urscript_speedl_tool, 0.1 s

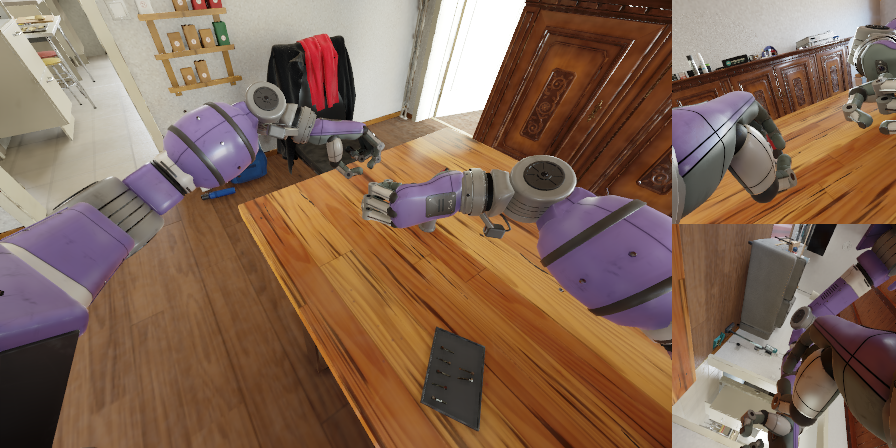R 60 285 349, -61 27 75, -77 1 -64, 2, tips 18 35 106, 18 59 108, 6 44 74, -10 41 65. L 62 307 444, 50 83 -25, -85 42 -31, 2, tips 18 -34 106, 18 -59 108, 6 -43 74, -10 -40 66. Base. Head 28 46. Camera 555, 0 72 70, 100 0 0

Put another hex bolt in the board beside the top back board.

speedl(in_tool([0.160, 0.005, -0.051, -0.19, 0.82, -0.30]), a=5) # right
rq_move(250) # right
set_thumb([0.000, 0.000, 0.000]) # right
set_index([0.000, 0.000, 0.000]) # right
set_middle([0.000, 0.000, 0.000]) # right
set_ring([0.000, 0.000, 0.000]) # right
speedl(in_tool([0.000, 0.000, 0.000, 0.00, 0.00, 0.00]), a=5) # left
rq_move(250) # left
set_thumb([0.000, 0.000, 0.000]) # left
set_index([0.000, 0.000, 0.000]) # left
set_middle([0.000, 0.000, 0.000]) # left
set_ring([0.000, 0.000, 0.000]) # left
set_base([0.000, 0.000, 0.00])
set_head([0.00, 0.00])
